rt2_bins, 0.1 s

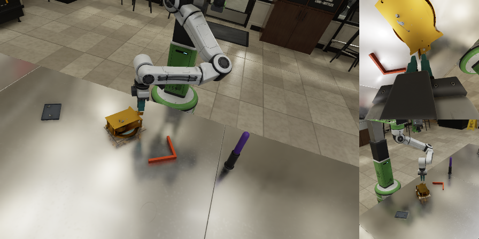R 663 -18 135, 0 0 -100, -84 -55 -1, 14. Base. Camera 1426 272 846, -73 -9 -68, -28 95 17

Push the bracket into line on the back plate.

0 128 128 126 128 128 128 216 128 128 128
